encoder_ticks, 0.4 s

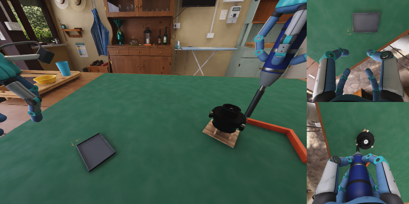R joints 70 65 -50 116 -86 102 -65, 408 -261 272, 0 -1 -100, 64 -77 1, 27, tips 0 -20 122, 21 0 122, 0 20 123, -21 0 122. L joints 64 74 -67 132 -96 83 -18, 339 276 171, 0 0 -100, 0 -100 0, 60, tips 0 36 123, 36 0 123, 0 -37 123, -37 0 123. Torso joints 457. Base. Head 0 32. Camera 167 0 312, 85 0 -53, 0 -100 0
2841,2783,1474,3366,1069,3208,1312,27,0,-20,122,21,0,122,0,20,123,-21,0,122,2773,2895,1286,3554,955,2990,1840,60,0,36,123,36,0,123,0,-37,123,-37,0,123,457,0,0,2048,2050,2408

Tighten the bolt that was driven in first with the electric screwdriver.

2906,2764,1433,3231,1075,3211,1342,12,-1,8,103,-18,4,90,-3,-23,84,21,4,87,2767,2893,1290,3554,954,2992,1840,59,0,36,123,37,0,123,0,-37,123,-37,0,123,456,0,0,2048,2050,2408
